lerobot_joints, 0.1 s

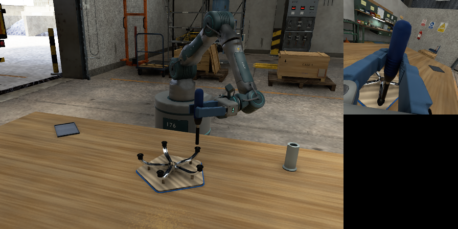R joints -42 48 95 -88 91 -37, 626 206 966, 64 -77 0, -77 -64 -1, 28. Torso joints 72. Base. Camera 1503 407 1265, -90 -28 -34, -31 95 1
{"j1.pos": -42.2, "j2.pos": 47.6, "j3.pos": 95.0, "j4.pos": -87.9, "j5.pos": 91.2, "j6.pos": -36.8, "grip.pos": 31, "t1.pos": 72.5, "forward.pos": 0.0, "left.pos": 0.0, "turn_left.pos": 0.0}

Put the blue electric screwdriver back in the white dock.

{"j1.pos": -42.2, "j2.pos": 46.7, "j3.pos": 96.3, "j4.pos": -87.8, "j5.pos": 91.3, "j6.pos": -36.4, "grip.pos": 0, "t1.pos": 72.6, "forward.pos": -0.1, "left.pos": 0.0, "turn_left.pos": 0.0}
